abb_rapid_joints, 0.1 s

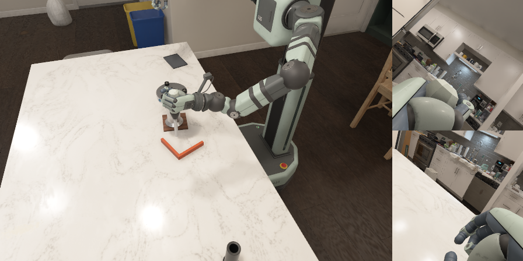R joints 155 44 -10 96 -22 -33 -35, 531 -320 1101, 1 45 -89, 93 33 18, 6, tips 15 26 90, 15 53 92, 5 36 62, -8 34 55. L joints 78 56 61 82 -58 27 -12, 667 333 1086, 79 -58 19, -55 -81 -18, 0, tips 31 -53 87, 17 -31 65, 5 -27 62, -7 -24 59. Torso joints 765. Base. Camera 753 1049 1613, -20 -68 -70, -96 29 -1
T_ROB_R: MoveAbsJ [155.4,44.3,-10.3,95.6,-22.0,-32.5,-34.9], vmax, fine, tool0;
T_ROB_R: g_MoveTo 6.0;
T_ROB_R: Set_thumb [14.7,25.9,90.3];
T_ROB_R: Set_index [14.7,52.8,91.5];
T_ROB_R: Set_middle [5.4,36.1,61.9];
T_ROB_R: Set_ring [-8.2,33.7,55.2];
T_ROB_L: MoveAbsJ [78.0,56.0,60.7,81.8,-57.5,27.1,-11.6], vmax, fine, tool0;
T_ROB_L: g_MoveTo 0.0;
T_ROB_L: Set_thumb [31.2,-52.7,86.6];
T_ROB_L: Set_index [16.6,-30.9,65.2];
T_ROB_L: Set_middle [4.6,-26.9,62.0];
T_ROB_L: Set_ring [-6.8,-23.5,58.7];
Set_torso [765.3];
Set_base [0.0,0.0,0.0];

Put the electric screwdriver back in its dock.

T_ROB_R: MoveAbsJ [155.3,44.3,-10.3,95.5,-22.0,-32.5,-34.9], vmax, fine, tool0;
T_ROB_R: g_MoveTo 5.6;
T_ROB_R: Set_thumb [14.8,25.9,90.3];
T_ROB_R: Set_index [14.8,52.2,91.4];
T_ROB_R: Set_middle [5.3,36.6,62.0];
T_ROB_R: Set_ring [-8.2,33.4,55.3];
T_ROB_L: MoveAbsJ [78.3,56.1,60.6,82.1,-57.1,27.0,-11.7], vmax, fine, tool0;
T_ROB_L: Set_thumb [28.2,-63.1,80.7];
T_ROB_L: Set_index [16.9,-36.8,42.7];
T_ROB_L: Set_middle [5.4,-37.9,45.0];
T_ROB_L: Set_ring [-7.3,-35.4,41.7];
Set_base [-4.6,47.1,-0.1];
